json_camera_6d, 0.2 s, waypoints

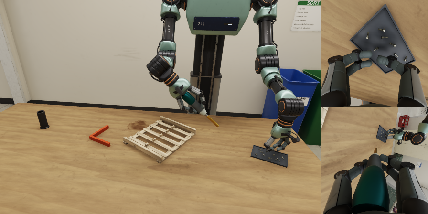R 155 2 840, 70 68 22, 71 -62 -33, 21, tips 0 -21 145, 12 18 146, -12 17 145. L 524 199 947, 0 85 53, -95 17 -27, 8, tips 0 13 129, 12 -13 130, -12 -12 131. Base. Camera 605, 1 -90 -43
{"right": {"position": [0.155, 0.002, 0.840], "rotation": [0.088, -0.391, 0.916, 0.713, -0.617, -0.332], "gripper": 0.021, "thumb": [0.000, -0.021, 0.145], "index": [0.012, 0.018, 0.146], "middle": [-0.012, 0.017, 0.145]}, "left": {"position": [0.524, 0.199, 0.947], "rotation": [0.315, 0.501, -0.806, -0.949, 0.166, -0.268], "gripper": 0.008, "thumb": [0.000, 0.013, 0.129], "index": [0.012, -0.013, 0.130], "middle": [-0.012, -0.012, 0.131]}, "base": [0.000, 0.000, 0.000]}

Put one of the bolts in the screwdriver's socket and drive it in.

{"right": {"position": [0.154, 0.001, 0.840], "rotation": [0.088, -0.391, 0.916, 0.713, -0.617, -0.332], "gripper": 0.006, "thumb": [0.000, 0.002, 0.135], "index": [0.012, 0.002, 0.140], "middle": [-0.012, 0.002, 0.139]}, "left": {"position": [0.524, 0.198, 0.947], "rotation": [0.315, 0.501, -0.806, -0.949, 0.165, -0.268], "gripper": 0.009, "thumb": [0.000, 0.014, 0.129], "index": [0.012, -0.013, 0.130], "middle": [-0.012, -0.012, 0.130]}, "base": [0.000, 0.000, 0.000]}
